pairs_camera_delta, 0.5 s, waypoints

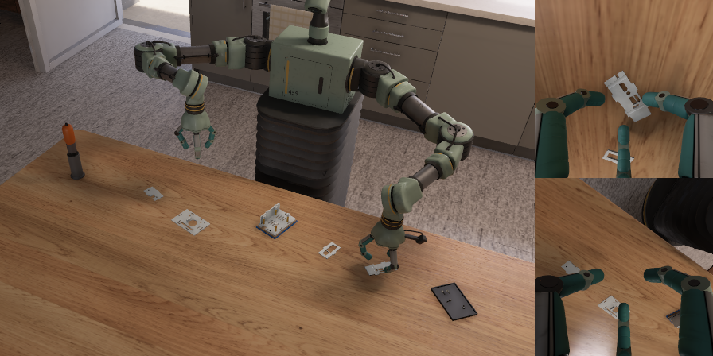R -232 -94 1765, -4 79 61, 93 25 -26, 62, tips 0 -39 141, 34 19 141, -34 20 141. L 333 241 1561, -4 78 62, 23 61 -76, 58, tips 0 37 139, 32 -19 138, -32 -19 138. Base. Camera 1158, 4 -79 -61

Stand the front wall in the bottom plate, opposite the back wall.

R: position x=+0 y=+0 z=+0 rotation rx=+0.0 ry=+0.0 rz=-0.1 grip=-1 thumb thumb_x=+0 thumb_y=+0 thumb_z=+0 index index_x=+0 index_y=+0 index_z=+1 middle middle_x=+0 middle_y=+0 middle_z=+0 | L: position x=-1 y=+18 z=+13 rotation rx=-0.1 ry=+0.7 rz=+0.6 grip=-5 thumb thumb_x=+0 thumb_y=-2 thumb_z=-2 index index_x=-3 index_y=+1 index_z=-2 middle middle_x=+3 middle_y=+1 middle_z=-2
